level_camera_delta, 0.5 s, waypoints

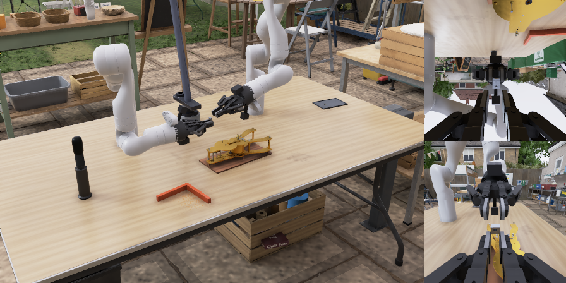R -29 716 1625, 85 1 53, 53 0 -85, 11. L 22 679 1659, -81 32 -50, 53 0 -85, 19. Camera 876, 0 44 90, 100 1 0

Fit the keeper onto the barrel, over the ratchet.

R500500500500500500489 L487506489496499505500
